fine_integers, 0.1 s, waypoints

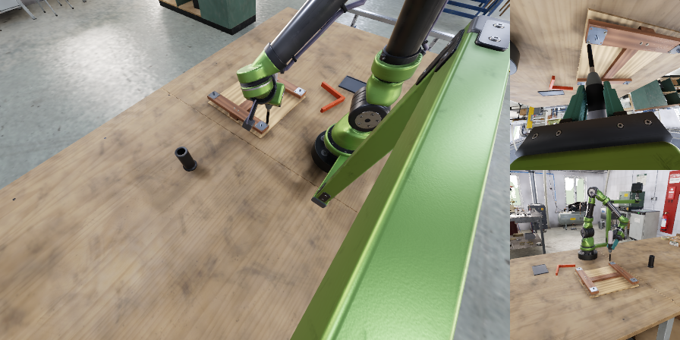R 258 69 160, 24 -63 -74, 94 35 0, 32. Camera 19 449 527, 29 -37 -88, -79 -61 0
25828,6865,15963,14149,20293,-5461,3217

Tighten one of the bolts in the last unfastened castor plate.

25705,7023,15563,14140,20271,-5478,2237
